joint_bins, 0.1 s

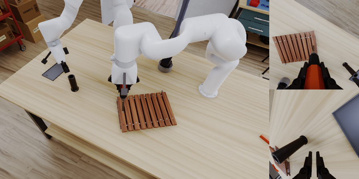R joints -45 7 3 135 35 53 -29, 408 -531 90, 20 43 -88, -57 -68 -47, 10. L joints 21 32 32 68 -16 84 -102, 517 -77 292, 0 0 -100, 46 -89 0, 30. Camera 958 134 887, -59 -21 -78, -42 90 8

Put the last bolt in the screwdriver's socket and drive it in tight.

132 132 124 122 119 120 165 37 126 131 127 125 127 128 125 0
